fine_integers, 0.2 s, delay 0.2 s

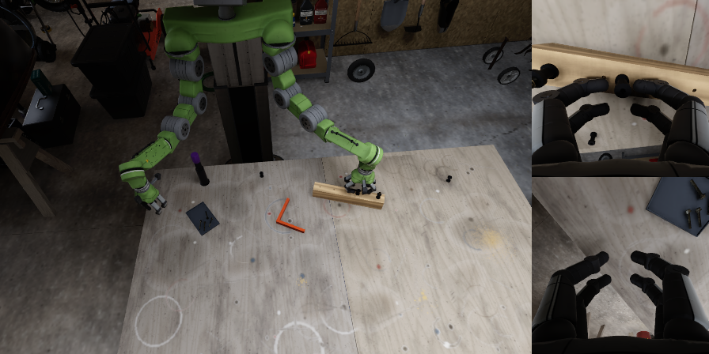R 560 -370 137, 0 -1 -100, 50 87 -1, 28, tips 18 -22 147, 18 22 147, -18 22 147, -18 -22 147. L 495 508 60, -1 -2 -100, -17 -99 2, 28, tips 18 22 130, 18 -22 131, -18 -22 131, -18 22 131. Base. Camera 1276 146 1286, -59 -3 -81, 4 100 -7
55956,-37032,13684,-8077,-30337,103,2830,1842,-2241,14681,1842,2189,14651,-1842,2189,14651,-1842,-2184,14652,49506,50780,6012,31110,-2662,-159,2824,1842,2231,13042,1842,-2193,13085,-1842,-2194,13063,-1842,2186,13065,0,0,0

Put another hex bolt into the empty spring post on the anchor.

55957,-37039,13679,-8071,-30342,95,2832,1842,-2202,14647,1842,2221,14659,-1842,2221,14659,-1842,-2216,14661,49620,50863,11561,31114,-2660,-154,2840,1842,2224,13043,1842,-2144,13074,-1842,-2202,13089,-1842,2214,13077,-2,17,4
